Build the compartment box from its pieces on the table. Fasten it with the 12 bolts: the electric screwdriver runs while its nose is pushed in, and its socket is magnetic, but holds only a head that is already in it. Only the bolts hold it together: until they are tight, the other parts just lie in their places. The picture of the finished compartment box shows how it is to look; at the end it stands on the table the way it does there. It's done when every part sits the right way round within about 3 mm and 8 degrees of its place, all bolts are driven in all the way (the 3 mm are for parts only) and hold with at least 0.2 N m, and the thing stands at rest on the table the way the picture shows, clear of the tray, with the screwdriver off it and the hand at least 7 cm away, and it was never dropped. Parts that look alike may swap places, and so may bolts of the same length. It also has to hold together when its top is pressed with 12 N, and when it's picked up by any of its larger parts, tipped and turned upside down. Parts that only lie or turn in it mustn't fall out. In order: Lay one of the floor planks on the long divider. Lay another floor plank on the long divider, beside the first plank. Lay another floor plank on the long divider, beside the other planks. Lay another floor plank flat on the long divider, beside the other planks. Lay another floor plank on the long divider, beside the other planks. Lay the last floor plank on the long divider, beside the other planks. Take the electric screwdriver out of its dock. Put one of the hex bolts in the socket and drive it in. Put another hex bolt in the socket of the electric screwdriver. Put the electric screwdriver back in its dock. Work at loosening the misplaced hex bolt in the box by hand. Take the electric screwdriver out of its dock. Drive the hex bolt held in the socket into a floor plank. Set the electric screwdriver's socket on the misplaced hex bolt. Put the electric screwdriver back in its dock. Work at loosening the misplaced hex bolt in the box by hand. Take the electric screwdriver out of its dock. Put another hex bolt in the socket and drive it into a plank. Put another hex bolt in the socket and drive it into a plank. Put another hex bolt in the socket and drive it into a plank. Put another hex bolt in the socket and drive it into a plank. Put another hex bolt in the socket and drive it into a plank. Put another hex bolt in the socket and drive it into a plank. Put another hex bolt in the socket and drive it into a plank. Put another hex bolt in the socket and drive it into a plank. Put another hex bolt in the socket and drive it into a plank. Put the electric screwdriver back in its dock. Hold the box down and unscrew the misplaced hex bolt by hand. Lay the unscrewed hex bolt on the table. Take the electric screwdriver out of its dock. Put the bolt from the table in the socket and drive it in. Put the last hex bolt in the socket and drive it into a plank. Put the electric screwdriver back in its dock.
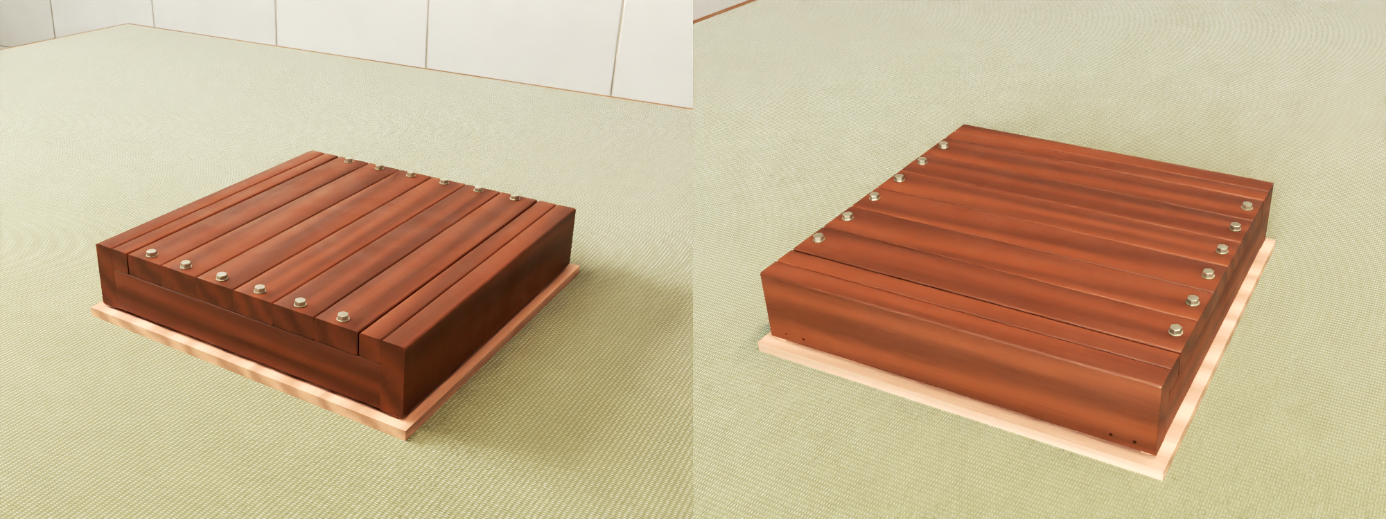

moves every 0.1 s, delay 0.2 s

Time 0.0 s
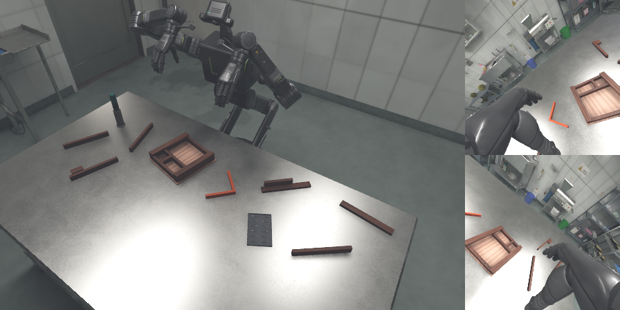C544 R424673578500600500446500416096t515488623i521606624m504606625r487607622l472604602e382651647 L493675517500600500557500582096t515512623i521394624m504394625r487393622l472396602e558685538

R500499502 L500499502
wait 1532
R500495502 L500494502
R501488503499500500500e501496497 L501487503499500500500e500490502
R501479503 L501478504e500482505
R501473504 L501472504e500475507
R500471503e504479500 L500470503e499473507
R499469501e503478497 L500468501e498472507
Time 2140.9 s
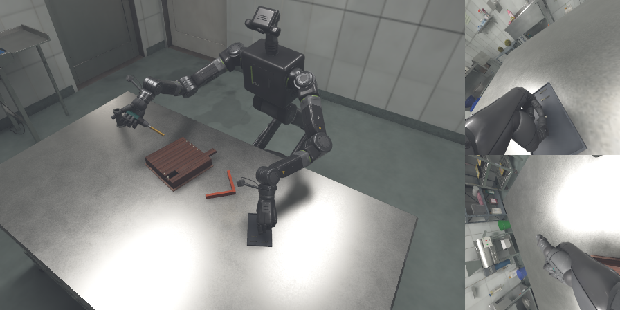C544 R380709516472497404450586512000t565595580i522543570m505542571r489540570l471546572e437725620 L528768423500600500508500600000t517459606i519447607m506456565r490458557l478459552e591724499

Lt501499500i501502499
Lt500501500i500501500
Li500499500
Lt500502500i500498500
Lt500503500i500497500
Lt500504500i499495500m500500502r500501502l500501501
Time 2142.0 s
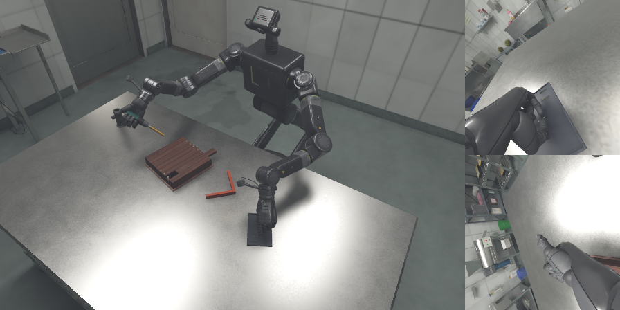C544 R380709516472497404450586512000t565595580i522543571m505542571r489540570l471546572e437725620 L528768423500600500508500600001t517464606i518441608m506456569r490459561l478460555e591725499

L502492501r500500502
L505483501m500500502r500500502l501500502
L511473501m500500502r500500502
L516469500m500500502r500500502
L516472500l500501501
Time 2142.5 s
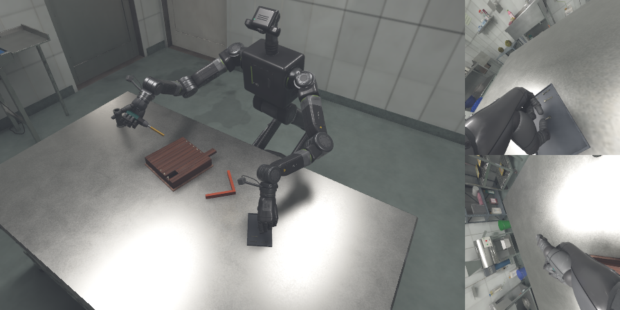C544 R380709516472497404450586512000t565595580i522543571m505542571r489540570l471546572e437725620 L529764423500600500508500600002t517465606i518441608m506456572r490459564l478460558e591724499

L511481501m500500501r500501501
L505490501
R500499501
hold
hold
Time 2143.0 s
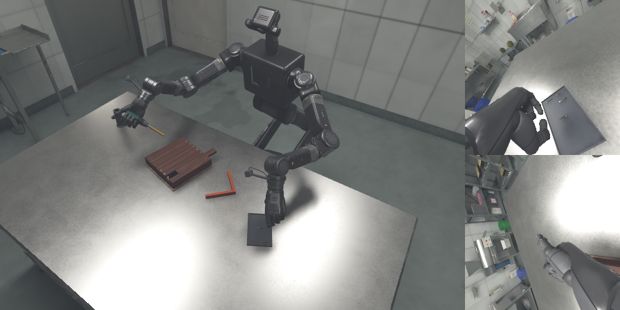C544 R380709516472497404450586512000t565595580i522543570m505542571r489540570l471546572e437725620 L535754422500600500508500600002t517465606i518441608m506457574r490460566l478461559e597720498

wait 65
L500498501500502500500t500499499i500501499
L499498500500505500500t501497498i501504498m500500498r500500498l501500498
L498498500500509500500m500500497r500500497
L497498500500512500500m500500497r500500497l501499497
L497498500500515500500t499501502i499498502m500500502r500500502l500500502
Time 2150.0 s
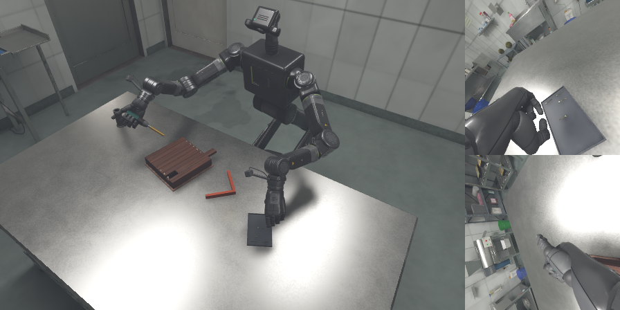C544 R380709516472497404450586512000t565595580i522543570m505542571r489540570l471546572e437725620 L535754422500600500511500599000t518464606i518442607m506457573r490460565l479461559e597720498

L496498499500517500500t499502502m500500502r500500502l500500502
L496499498500517500500m500500502r500500502
L496499498500517501500m500500501r500500501l500500501
L496502499500516501500
L497507500499514500500
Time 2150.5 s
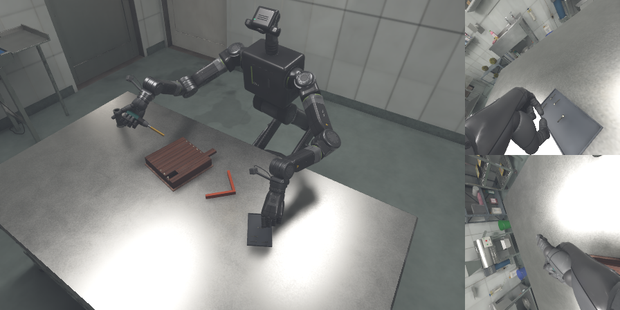C544 R380709516472497404450586512000t565595580i522543571m505542571r489540570l471546572e437725620 L533754421501600500537499593000t517464606i518442608m506457573r490460565l479461559e598719498

L497511500499510500500
L498513501500506500500
L499513501500503500500
L500511502
L501506502
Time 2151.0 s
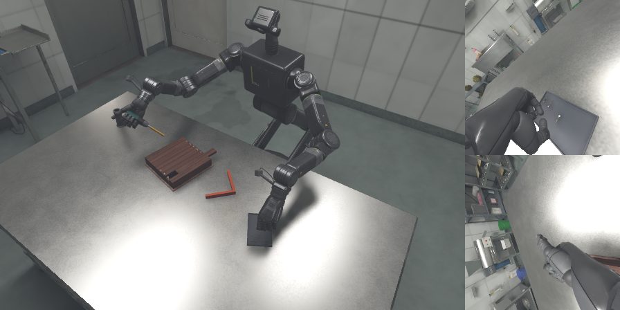C544 R380709516472497404450586512000t565595580i522543570m505542571r489540570l471546572e437725620 L531759420501600500556500583000t517464607i518442608m506457574r490460566l479461560e597720498

hold
hold
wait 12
L499499502
L495502505500499500500
L491505507500498501500
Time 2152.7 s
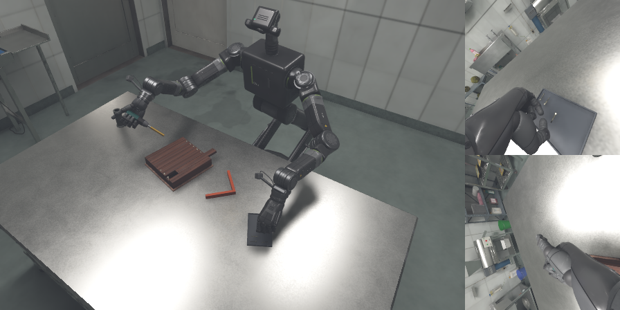C544 R380709516472497404450586512000t565595580i522543570m505542571r489540570l471546572e437725620 L531763420501600500557500582000t517464607i518442608m506457574r490460566l479461560e597721498

L493508506
L498508503500499500500
L501507502
L500505501
L500502501
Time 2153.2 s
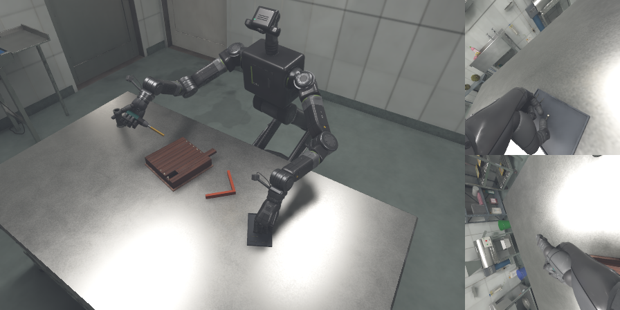C544 R380709516472497404450586512000t565595580i522543570m505542571r489540570l471546572e437725620 L528767422500600500555500584000t517464607i518442608m506457574r490460566l479461560e596723499

L500501501
hold
L500500502
L500499502
hold
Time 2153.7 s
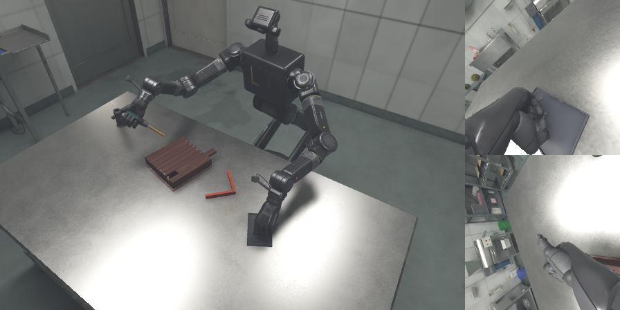C544 R380709516472497404450586512000t565595580i522543570m505542571r489540570l471546572e437725620 L528768421500600500555500584000t517464607i518442608m506457574r490460566l479461560e596724499

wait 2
Le494508503
Lt500495500i501505500
hold
Li500505500
Lt500496500i500504500
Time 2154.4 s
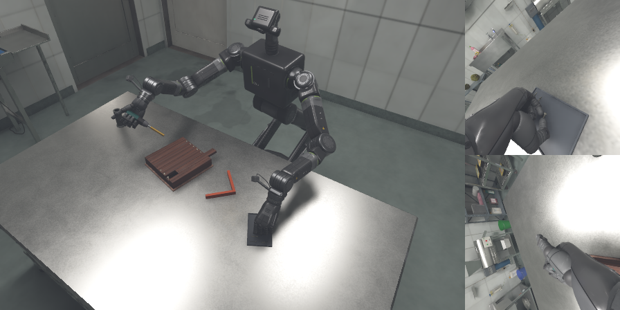C544 R380709516472497404450586512000t565595580i522543570m505542571r489540570l471546572e437725620 L528768422500600500555500584000t517462607i519444608m506457574r490460566l479461560e595726500

Lt500501499i500501499
Lt501498498i501503498m500500499r500500499l500500499
Lt501496497i501505497m500500497r500500497l500500497
Lt501495497l501500497
Lt501494497i501505497m500500497r500500497
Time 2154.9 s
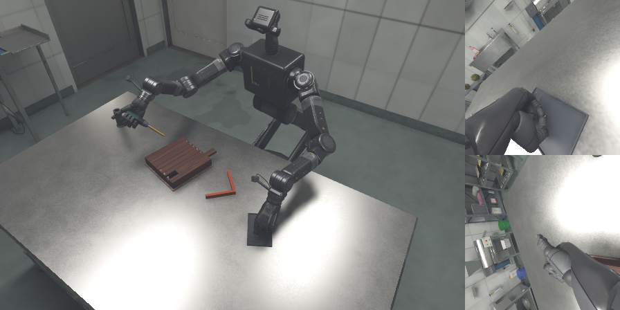C544 R380709516472497404450586512000t565595580i522543570m505542571r489540570l471546572e437725620 L528769422500600500555500584000t518460606i519447608m507457573r490460565l479461559e595726500

Lm500500497r500500497l501499498
Li501506497m500500497l500500498
Li501505497m500500497r500500497l500500498
L500497501t500496498m500500497l500500498
L501495501t500497499i500503498m500500497r500499497l500499498
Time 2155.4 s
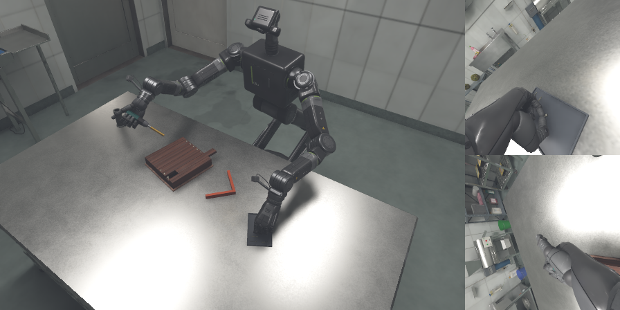C544 R380709516472497404450586512000t565595580i522543570m505542571r489540570l471546572e437725620 L528768422500600500555500584000t518460606i519447608m507457568r490460561l479460555e595726500

L501492501m500499498
L500489501r500498499l500499499
L500490502i501504498
hold
hold
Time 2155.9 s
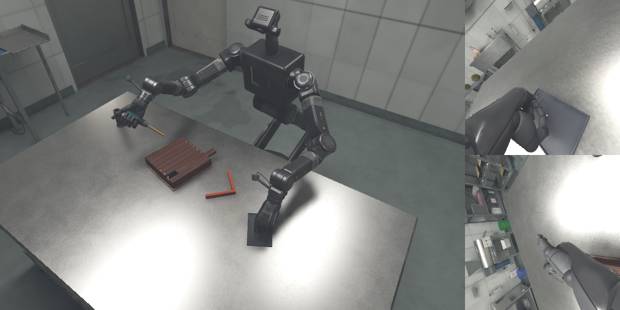C544 R380709516472497404450586512000t565595580i522543570m505542571r489540570l471546572e437725620 L528766422500600500555500584000t517460606i519447608m507456565r490459558l478459552e595725500

Lr500499499
hold
hold
L500498501l500499500
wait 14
R501497501 L500497501
R505493498499499502500 L500489502
R511487494498498504500 L500481502
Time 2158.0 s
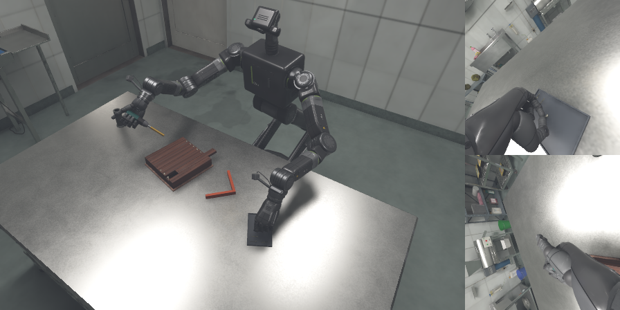C544 R380709516472497404450586512000t565595580i522543570m505542571r489540570l471546572e437725620 L528765422500600500555500584000t518460606i519447608m507456565r490457557l478458552e595725500

R516484491498496506500 L499475503501501501500
R519481490497495507500 L497474506502501502500
R520480489497495508500 L493474509504502504500
R521479489497495508500 L489477512506503507500
R523476488497494509500e501497496 L484481517509504509500
